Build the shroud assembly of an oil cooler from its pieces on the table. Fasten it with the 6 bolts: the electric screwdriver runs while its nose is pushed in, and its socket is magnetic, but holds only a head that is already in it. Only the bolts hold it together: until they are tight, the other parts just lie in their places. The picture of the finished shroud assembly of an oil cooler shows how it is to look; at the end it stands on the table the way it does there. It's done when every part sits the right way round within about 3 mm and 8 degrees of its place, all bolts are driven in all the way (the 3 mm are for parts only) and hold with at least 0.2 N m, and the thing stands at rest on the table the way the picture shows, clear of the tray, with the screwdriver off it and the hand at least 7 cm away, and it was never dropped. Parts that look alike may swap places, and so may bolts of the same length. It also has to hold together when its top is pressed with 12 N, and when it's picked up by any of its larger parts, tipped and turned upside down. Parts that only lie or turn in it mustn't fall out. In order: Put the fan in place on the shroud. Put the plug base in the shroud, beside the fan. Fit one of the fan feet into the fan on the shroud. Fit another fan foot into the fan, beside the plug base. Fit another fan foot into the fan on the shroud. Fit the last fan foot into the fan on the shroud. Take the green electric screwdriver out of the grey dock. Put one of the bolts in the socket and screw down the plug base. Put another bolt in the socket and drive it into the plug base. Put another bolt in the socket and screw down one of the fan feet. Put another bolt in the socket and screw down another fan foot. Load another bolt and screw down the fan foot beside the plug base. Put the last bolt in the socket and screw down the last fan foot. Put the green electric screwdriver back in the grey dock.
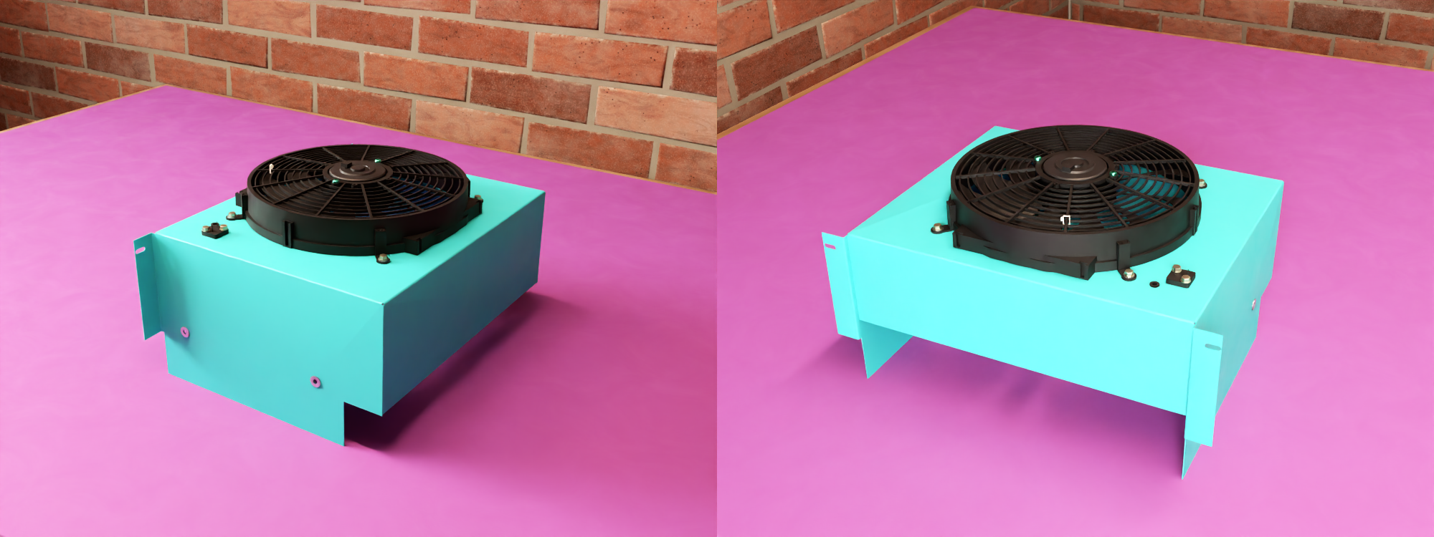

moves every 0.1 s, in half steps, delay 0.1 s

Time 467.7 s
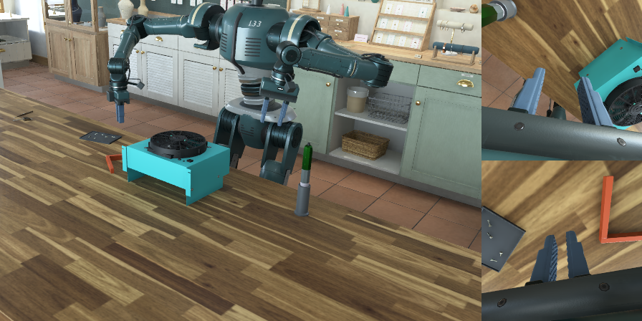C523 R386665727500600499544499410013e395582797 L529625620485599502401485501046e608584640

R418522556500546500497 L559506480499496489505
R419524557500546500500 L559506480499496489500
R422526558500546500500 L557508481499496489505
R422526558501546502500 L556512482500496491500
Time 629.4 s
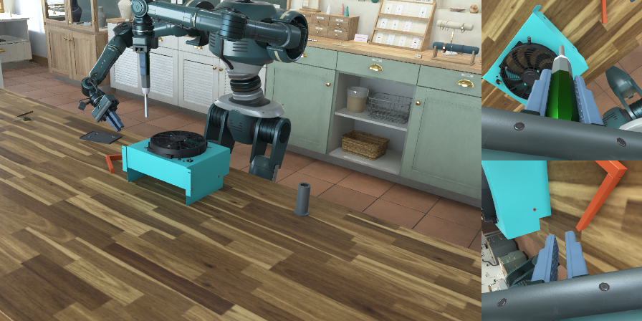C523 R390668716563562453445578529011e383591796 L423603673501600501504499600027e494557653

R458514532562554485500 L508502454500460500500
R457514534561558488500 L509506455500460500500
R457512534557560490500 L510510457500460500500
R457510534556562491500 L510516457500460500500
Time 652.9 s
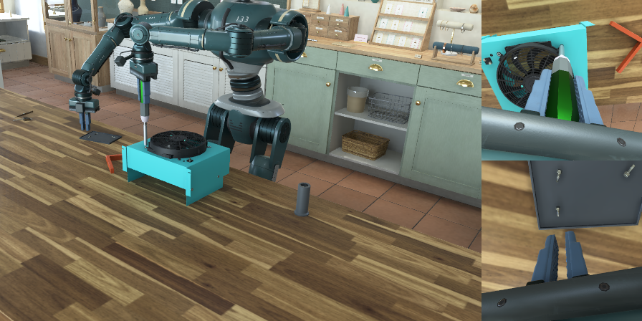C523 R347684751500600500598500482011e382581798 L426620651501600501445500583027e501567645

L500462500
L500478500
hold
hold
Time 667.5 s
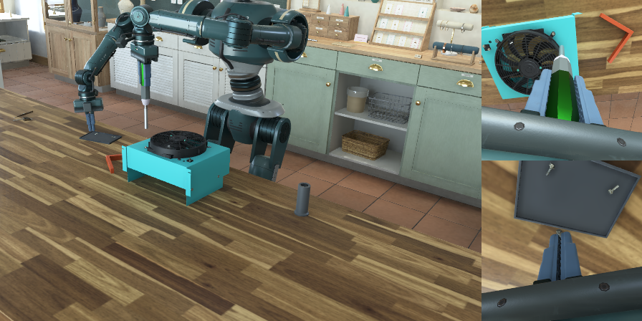C523 R356683748511599492597491523002e383582801 L425608660501600501445500583027e499561647

R550490458469424491500 L497494553
R550490460465424493500 L497496553
R550488460464426495500 L496502551
R549488458461426497500 L497506553
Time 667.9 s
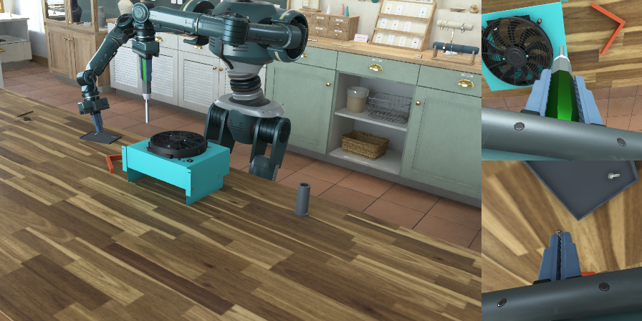C523 R367680740526594480568497574002e383583801 L424607672501600501445500584027e496560650

R550488458458428500500e497504490 L497512553
R549486458454430502500 L495516549
R547484459451432504500 L494522543
R548486461449434505500 L495530536
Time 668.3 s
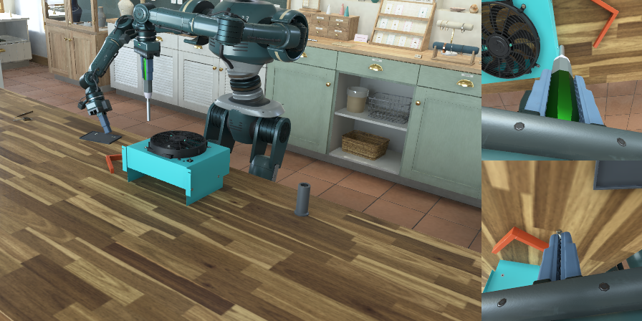C523 R377678731540586470520524595002e383584799 L423610683501600500445500584027e492561654

R547486459446436508500 L499532525
R546486458445440511500 L501530511
R546486458444442512500 L503526501
R546484458440444514500 L502520499
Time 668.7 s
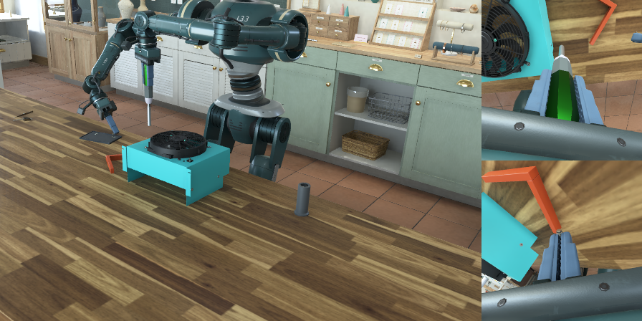C523 R387675722553575460474559576002e383588798 L423617688501600501445500583027e490564655

R544484458438446515500 L500510500
R549484458436448515500
R549484458435452516500
R549484458431456518500
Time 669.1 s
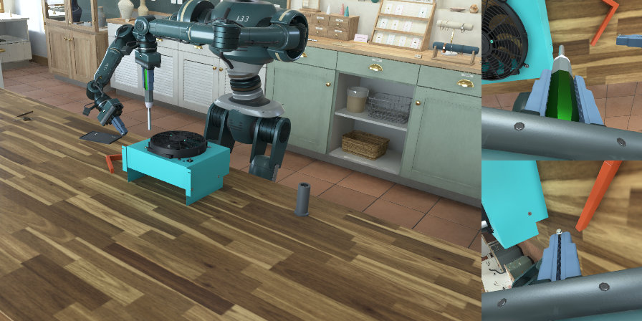C523 R397672712564561453444579526002e384594795 L423620688501600501445500583027e490566655

R545484460430460521500
R543482461430462521500e507530483
R545482460428466522500
R545484460426470523500
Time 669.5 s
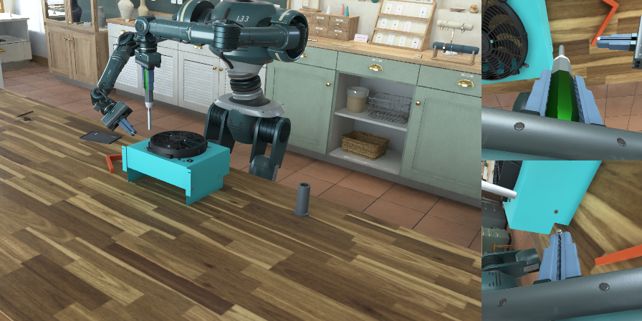C523 R407668703572544447434567466002e386601792 L423620688501600501445500583027e490566655

R544486463426474523500
R543486461427478524500
R538488468439482521500
R529490477456488515500
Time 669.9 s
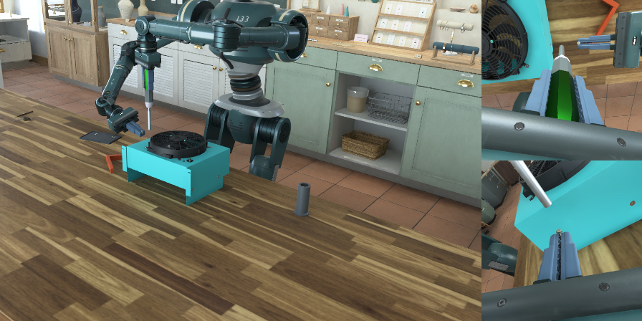C523 R417665693577526442437524426002e390610788 L423620688501600501445500583027e490566655

R515494486473494509500
hold
R502500499498500501500
hold
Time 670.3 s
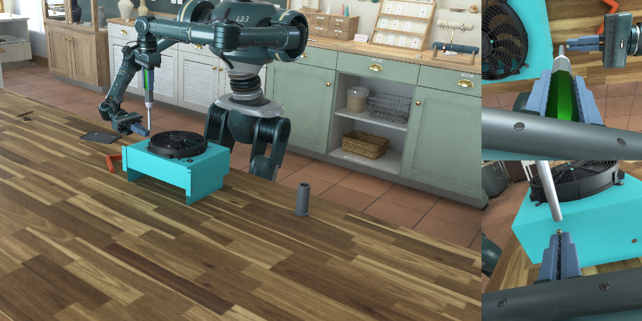C523 R421663690579519442441502420002e392615786 L423620688501600501445500583027e490566655

hold
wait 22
L500500500
L495502504
L491504509
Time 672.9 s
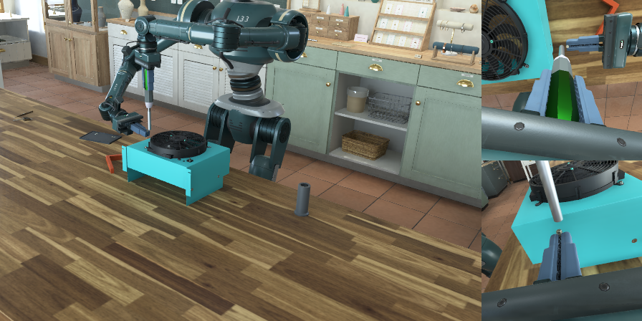C523 R421663690579519442440502420002e392615786 L423620688501600501445500583027e490566655

L489502510
L489500510
L495502507
L497506504
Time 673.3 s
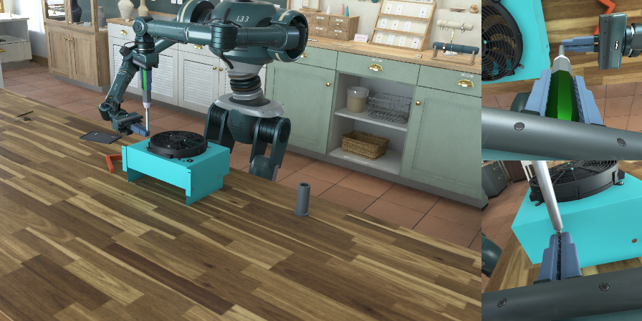C523 R421663690579519442440502420002e392615786 L420621690501600501445500583027e488566657

L500504500
L499502498
hold
L502500499
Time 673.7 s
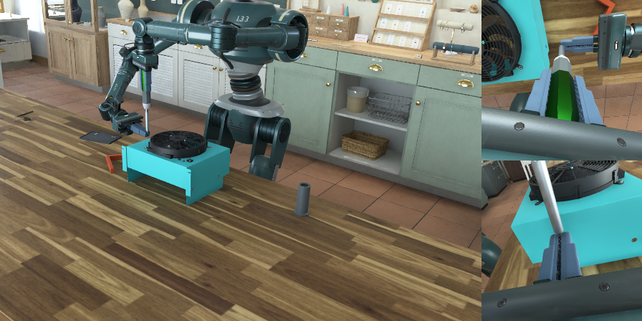C523 R421664690579519442440502420002e392615786 L420622690501600501445500583027e488567658

L503500501
L503500501
L501500502
hold
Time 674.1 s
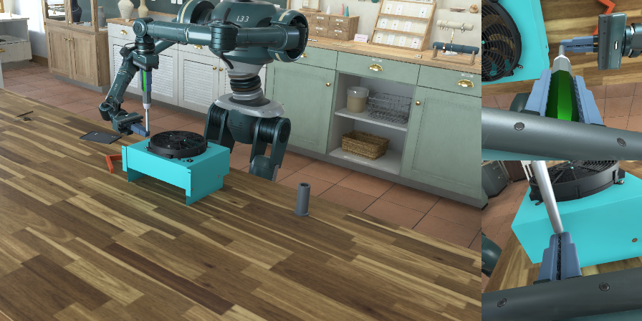C523 R421664690579519442440502420002e392615786 L421622691501600501445500583027e488567658

L499500503
L497500504
L496500502
hold
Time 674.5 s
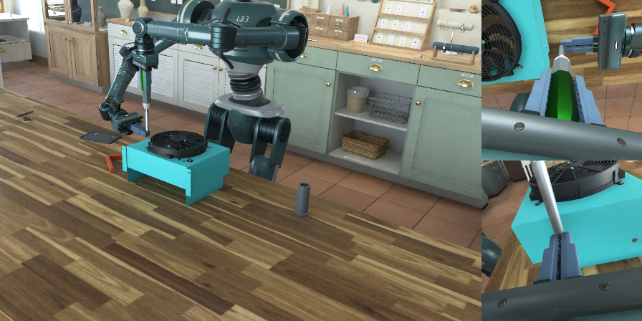C523 R421664690579519442440502420002e392615786 L420622691502600500445501583027e488567658

hold
L502500499
hold
hold
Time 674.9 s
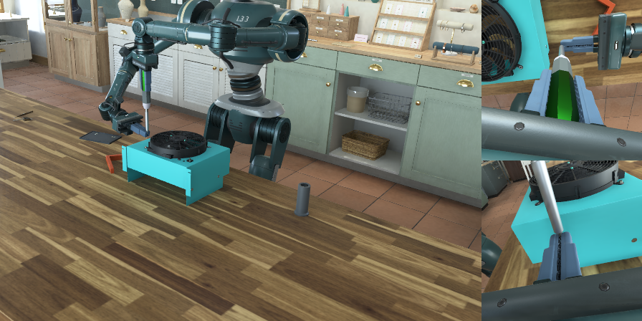C523 R421664690579519442440502420002e392614786 L420622691501600500445500583027e488567658

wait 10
L500502500501502502500
L500502500501514502500
L500500500500528500500
L500500500500534500500
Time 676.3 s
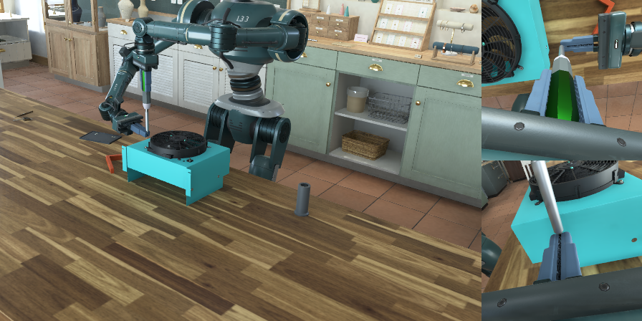C523 R421664690579520442440502420002e392614786 L420622691501600500449500586027e488567658

L500502500500534500500
L500502500501534502500
L500500500500536500500
L500500500500536500500
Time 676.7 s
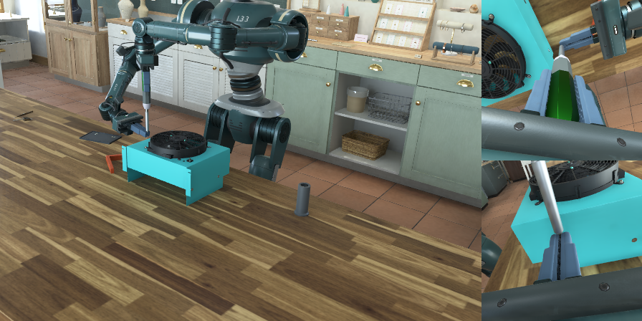C523 R421664690579520442440502420001e392614786 L420622691501600500473500596027e488567658

L500502500500536500500
L500502500500534500500
L500500500500534500500
L500500500500536500500
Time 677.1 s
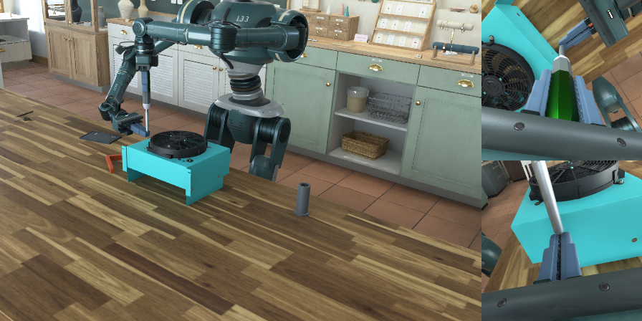C523 R421664690579520442440502420001e392614786 L420622691501600500500500600027e488567658

L500502500501536502500
L501502502501534502500
L501500502500534500500
L498500501500536500500
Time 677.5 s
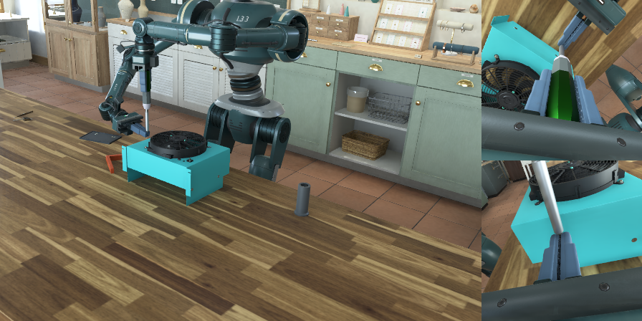C523 R421664690579520442440502420001e392614786 L420622691501600500527499596027e488567658

L500500500500536500500
L500502500500534500500
L500502500500532500500
L500500500500512500500
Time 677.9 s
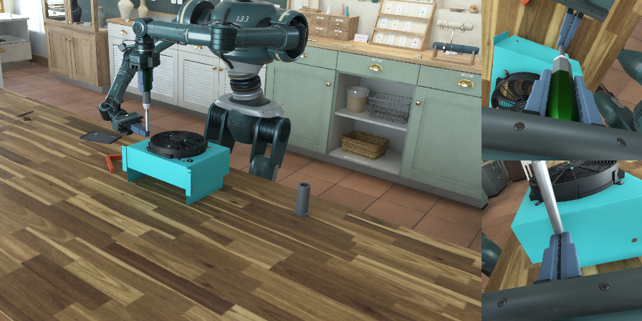C523 R421664690579519442440502420001e392614786 L420622691501600500552499586027e488567658

L500500500501490502500
L500500500501488502500
hold
hold
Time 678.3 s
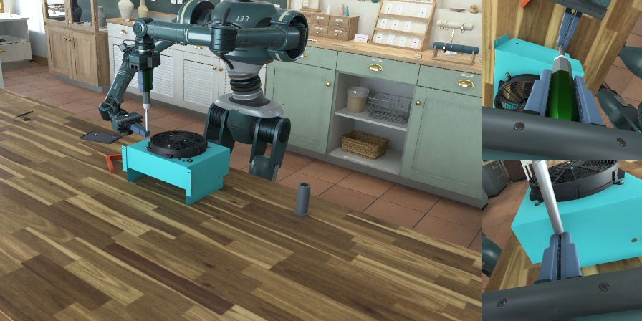C523 R421664690579519442440502420002e392614786 L421622691501600500553499585027e488567658

L500500500500500500500
hold
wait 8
L500500500500498500500
L498502501500494500500
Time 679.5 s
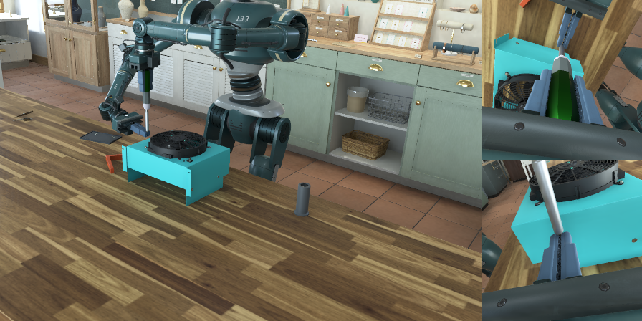C523 R421664690579519442440502420002e392615786 L421622691501600500553499585027e488567658

L499502498500488500500
L499502498500476500500
L502500499500468500500
L503500501498464501500
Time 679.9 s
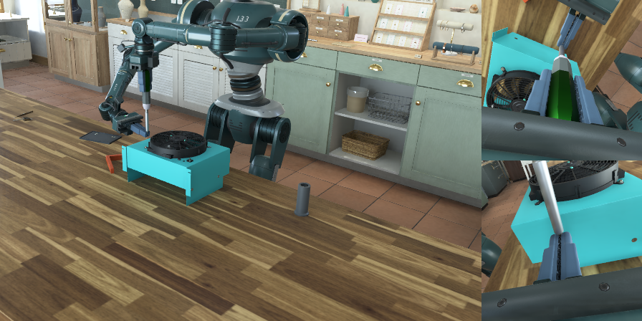C523 R421664690579520442440502420002e392615786 L420622691501600501540499591027e488567658

L503502501498464501500
L501502502500466500500
L499500503500466500500
L499500503500464500500
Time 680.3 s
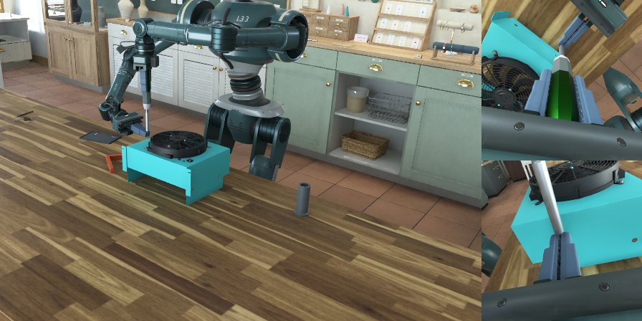C523 R421664690579519442440502420001e392615786 L421622691501600500515500599027e488567658

L498500501500464500500
L497502499500466500500
R500498500 L497502499501466502500
L499500498501464502500
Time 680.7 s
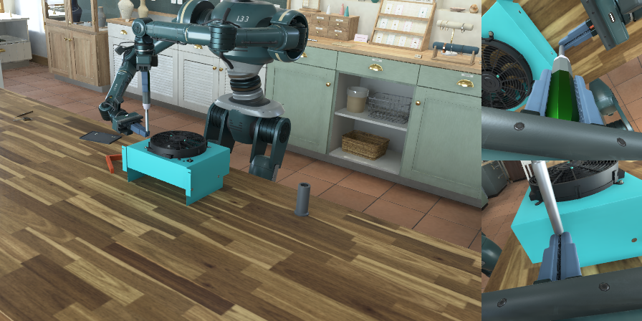C523 R421664690579520442440502420002e392614786 L420622691501600500488500599027e487567658

L501500497501464502500
L501502497500466500500
L502502499500466500500
L503500501498464501500
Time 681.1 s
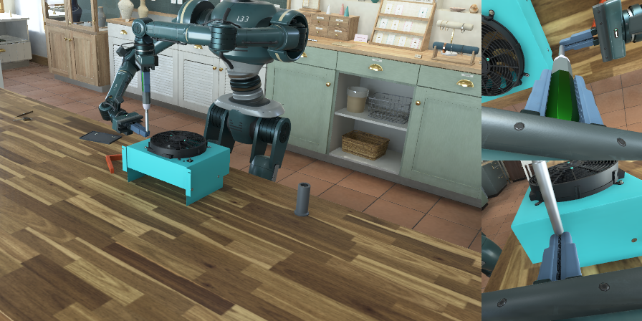C523 R421664690579520442440502420002e392614786 L420622690501600501461499592027e488567658

L501500502498470501500
L499500503500492500500
L498500501500512500500
hold
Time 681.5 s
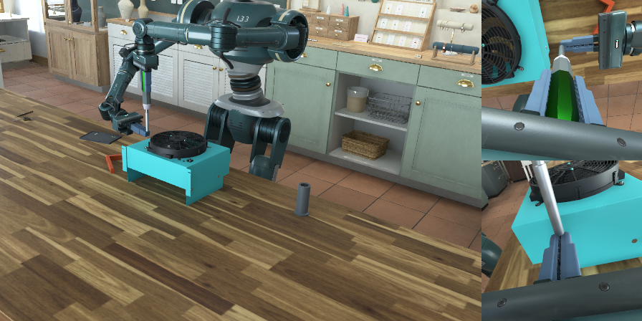C523 R421663690579519442440502420001e392614786 L420623691501600501449500586027e488567658

hold
hold
hold
Le501486502
Re497496499
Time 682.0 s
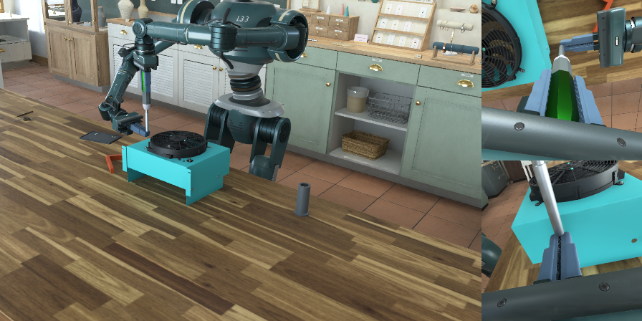C523 R421663690579519442440502420002e392614786 L420623691501600501452500588027e488567658

hold
hold
hold
hold
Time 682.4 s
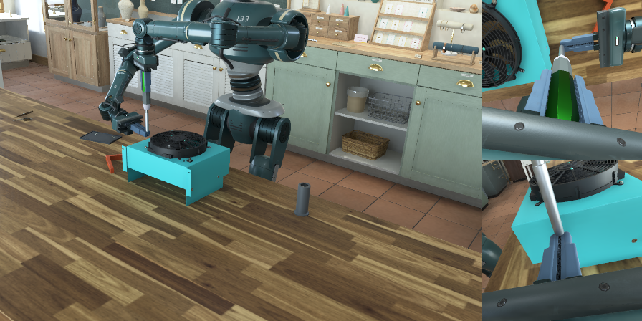C523 R421663690579519442440502420002e391614786 L420623691501600501452500588027e488564658

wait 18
R500500500500500500515
R500500500500500500509
hold
hold
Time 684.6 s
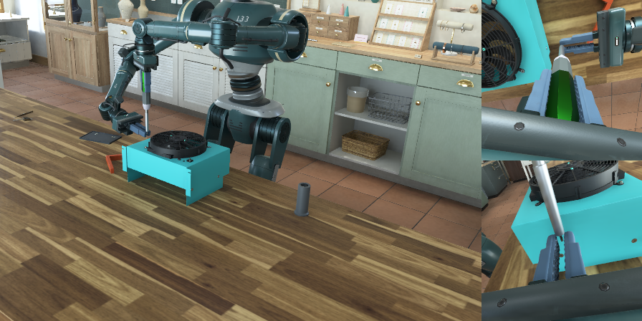C523 R421663690579519442440502420011e391614786 L420623691501600501452500588027e488564658

hold
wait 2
L500496500
R497500504 L500494500
R492498506 L500488500
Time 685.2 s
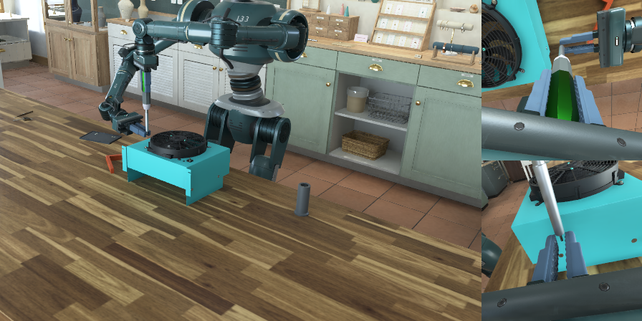C523 R421663690579519442440502420011e391614786 L420622691501600501452500588027e488564658

R487496511 L500484500
R477494518 L500482500
R465492528499500503500 L501480502
R448498543497496517500 L503476501
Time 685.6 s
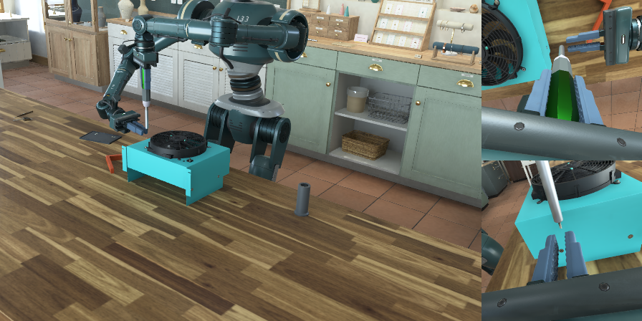C523 R417662693579519442440502420011e391613788 L420619691501600501452500588027e488563658

R434506561498494532500 L506474499
R428512571498490546500 L517472494
R428520575497486557504 L530472492500498500500
R426522576498480559500 L538474491500496500500
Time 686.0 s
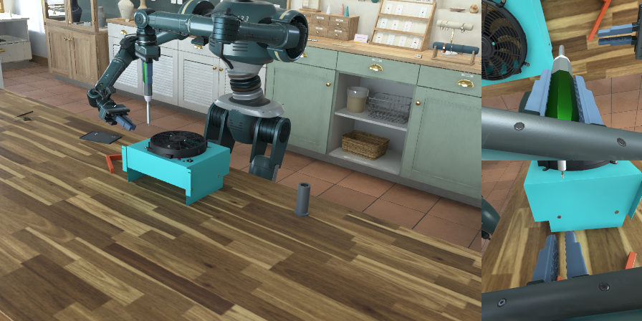C523 R402664707574540446447484417011e388604795 L423614690501600500452500588027e490560657

R425520579499478558500 L545478491
R421522579501476557497 L547486491500496500500
R421524579505472556500 L547490491
R421524579507470555500 L546494489501496497500
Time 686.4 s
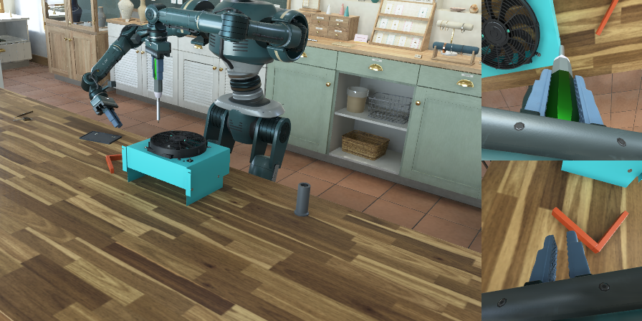C523 R385669724558569457474466410012e387593804 L433610688500600500449500586027e496557650

R423522580508468554500 L548498488501496497500
R422520582511464550500 L548502488500496500500
R420518582513462549500 L546502489500496500500
R418518582517462548500 L541504489
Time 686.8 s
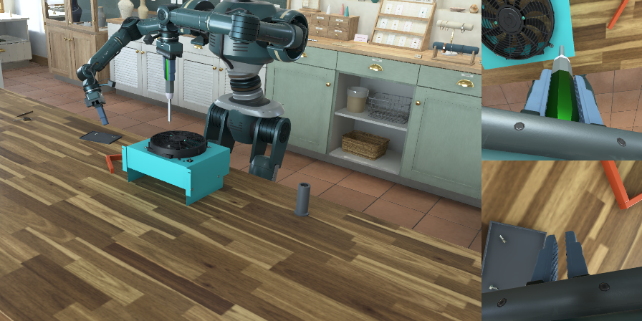C523 R368673742535590475512469406012e387586809 L443610685501600500447500585027e504557644

R418518582519462544504 L538508491500498500500
R422522578520462541500 L526514494
R430526572520464537500 L512518497499498498500
R455534544516478523497 L504518498
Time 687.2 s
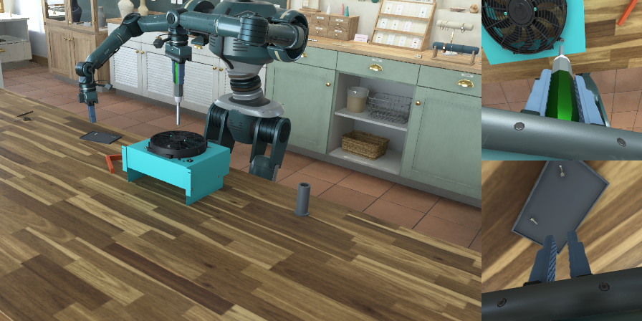C523 R350678759507600495546492412016e388583811 L450613683500600500445500584027e511558640

R481538516507492510500 L501514502
R496526502 L500508500
R501510502
R501502502500500500500
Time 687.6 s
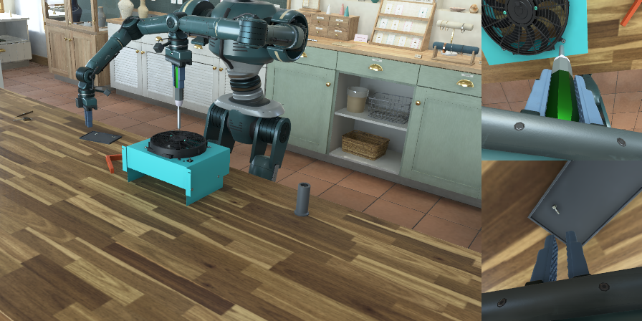C523 R346684763500600500553500415013e388585810 L450616683501600500445501583027e511559640

hold
hold
hold
hold
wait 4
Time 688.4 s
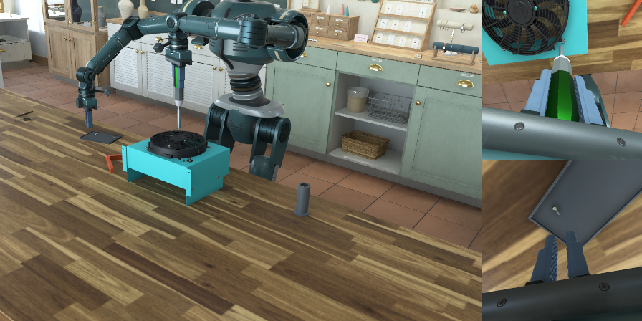C523 R346684763500600500553500415013e388586810 L450616683501600500445501583027e511559640

hold
hold
hold
hold
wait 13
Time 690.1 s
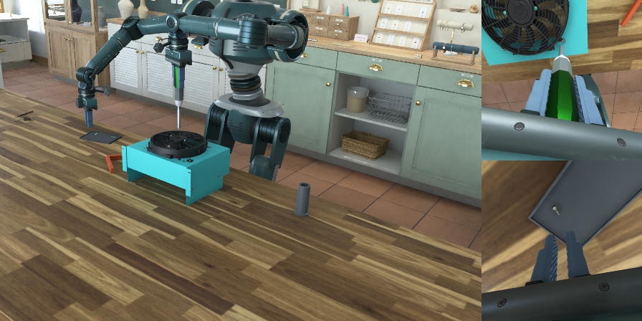C523 R346684763500600500553500415013e388586810 L450616683501600500445501583027e511559640

hold
L497502499
L495506498
L493506499
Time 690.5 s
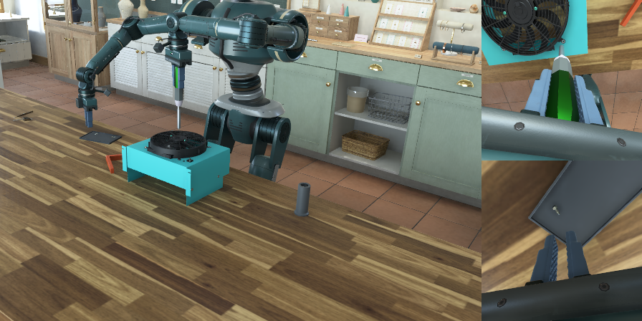C523 R346684763500600500553500415013e388586810 L450616683501600500445501583027e511560640

L493506499
L495508498
L497508499
L499508498
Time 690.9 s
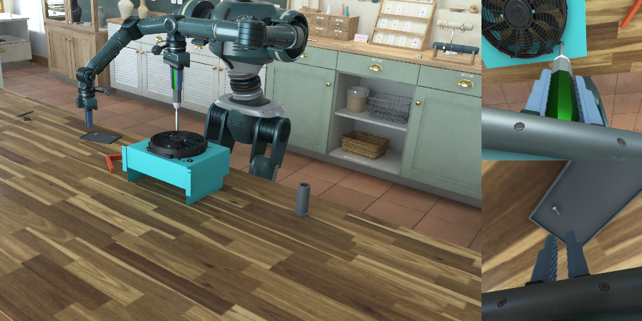C523 R346684763500600500553500415013e388586810 L448618683501600500445501583027e510561640

L499508498
L499506498
L500502500
L501502502
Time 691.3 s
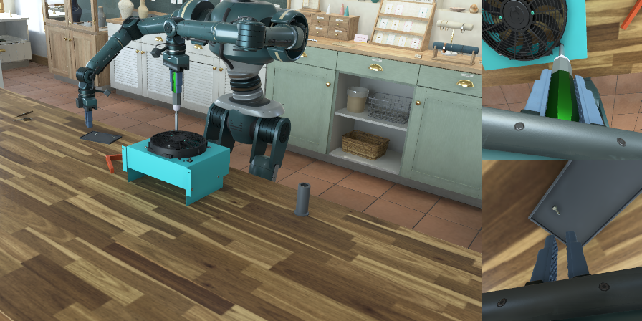C523 R346684763500600500553500415013e388586810 L448620682501600500445501583027e510562640

L501502502
L500502500
L500502500
L500502500
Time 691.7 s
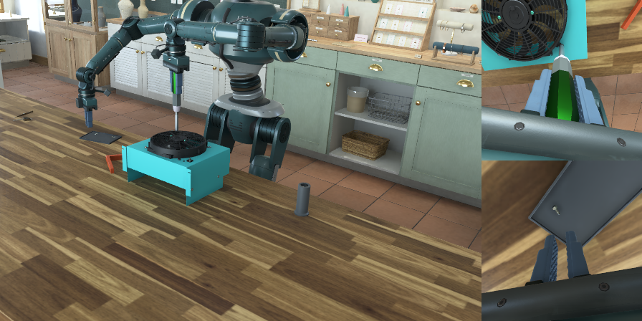C523 R346684763500600500553500415013e388586810 L448621683501600500445501583027e509562640

L501502502
hold
hold
hold
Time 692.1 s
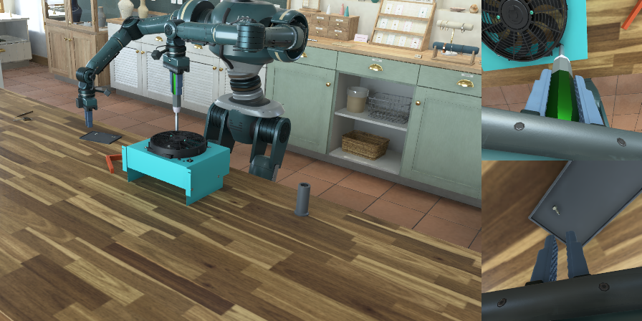C523 R346684763500600500553500415013e388586810 L448622683501600500445501583027e509563640

hold
hold
hold
hold
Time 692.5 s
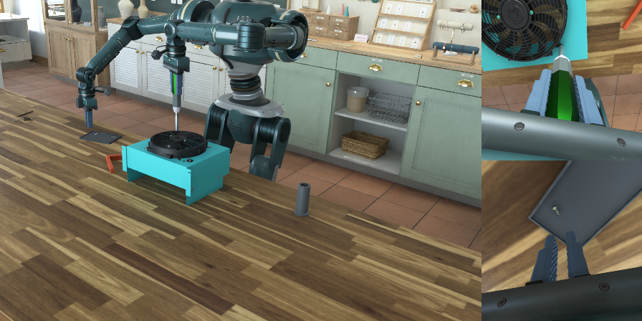C523 R346684763500600500553500415013e388586810 L448622683501600500445501583027e509562640

hold
hold
hold
hold
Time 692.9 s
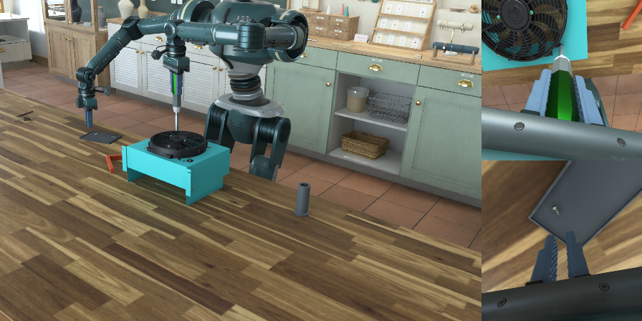C523 R346684763500600500553500415013e388586810 L448622683501600500445501583027e509562640

hold
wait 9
L498500501
L497502499
L496504497
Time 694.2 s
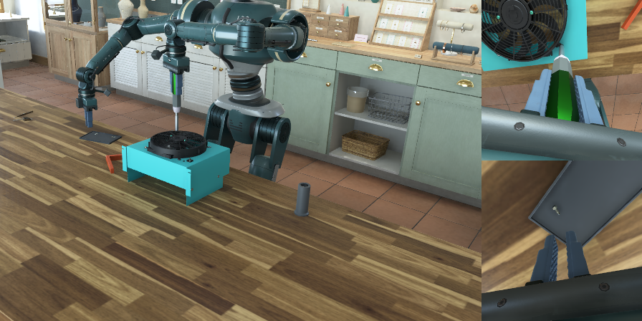C523 R346684763500600500553500415013e388586810 L448622683501600500445501583027e509563640

L497504495
L504506500501500502500
L509504505
L499502507
